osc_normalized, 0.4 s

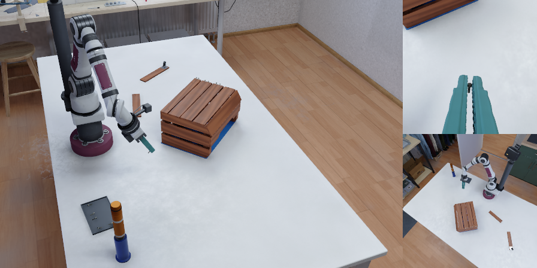R 179 -288 153, 45 12 -88, 22 -98 -2, 6. Camera -82 -1475 1144, 28 74 -61, 94 -35 2

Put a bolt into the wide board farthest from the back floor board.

[0.534, 0.188, 0.141, 0.050, -0.198, 0.013, 1.00]
